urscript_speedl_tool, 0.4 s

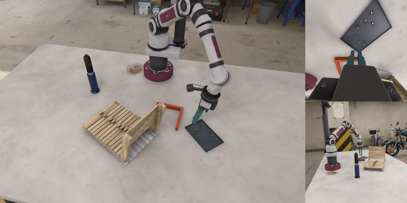R 178 708 605, -24 97 3, -35 -6 -94, 10. Camera 765, 0 70 71, 100 1 0

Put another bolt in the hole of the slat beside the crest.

speedl(in_tool([0.132, -0.006, 0.023, 0.11, 0.43, 0.11]), a=5)
rq_move(222)
